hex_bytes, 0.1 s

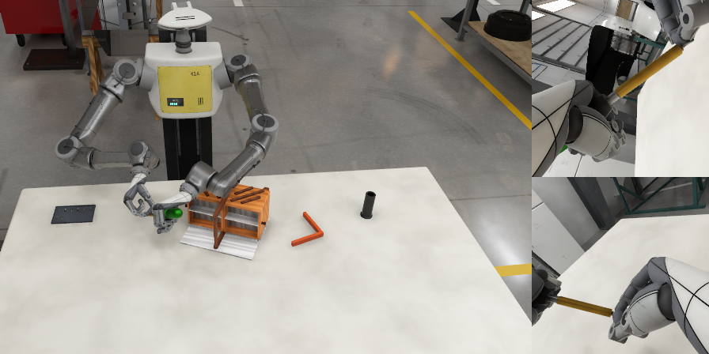R -340 1177 1322, 63 53 -56, -75 22 -63, 0, tips 19 45 122, 20 56 124, 7 47 75, -11 45 66. L -270 1152 1197, -4 73 -69, 87 36 34, 0, tips 22 -64 115, 22 -41 73, 6 -40 73, -10 -36 67. Base. Camera 1333, 3 60 80, 100 -5 0

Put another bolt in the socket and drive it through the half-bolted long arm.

8008008008837E4833FFF800800800800800800800800800800800800800800800800800800FFF800800800800800800800800800812801800800800800
